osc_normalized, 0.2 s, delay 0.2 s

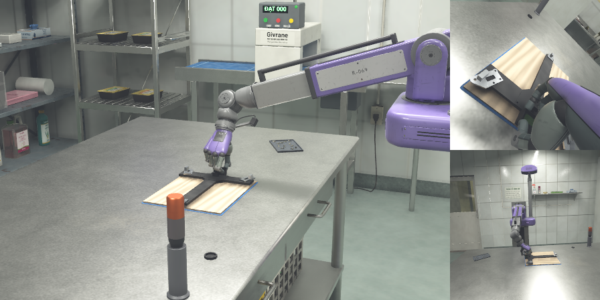R 657 58 21, 1 -10 -100, 2 100 -9, 2, tips 18 31 104, 19 64 104, 7 33 74, -8 30 66, -17 31 60. Base. Camera -70 1789 652, 37 -89 -28, -92 -38 -1

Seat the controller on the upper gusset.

[0.000, 0.000, 0.000, 0.000, 0.000, 0.000, 0.73, 0.002, 0.006, -0.013, 0.000, 0.000, 0.000, -0.006, 0.013, 0.023, -0.006, 0.006, 0.032, -0.007, 0.006, 0.040, 0.000, 0.000, 0.000]
